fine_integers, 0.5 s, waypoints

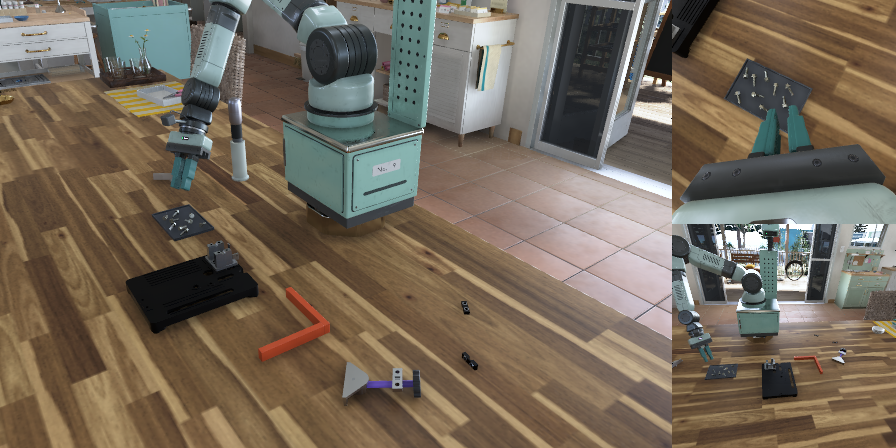R 307 -261 70, 47 34 -81, 60 -80 1, 16. Camera 705 935 613, -51 -71 -47, -81 58 1
30672,-26082,7031,-26793,-8925,-8677,1612

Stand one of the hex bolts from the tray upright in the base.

33568,-24080,2205,-26724,-8997,-8668,1612
